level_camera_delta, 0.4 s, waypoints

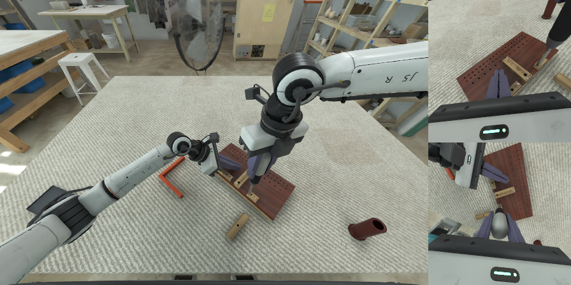R 122 365 224, 0 100 0, 94 0 34, 34. L 87 505 329, 73 67 13, 18 0 -98, 2. Base. Head 0 48. Camera 554, 0 74 67, 100 0 0

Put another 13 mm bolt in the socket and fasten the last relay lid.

R501504500500500499466 L500502500500500501498
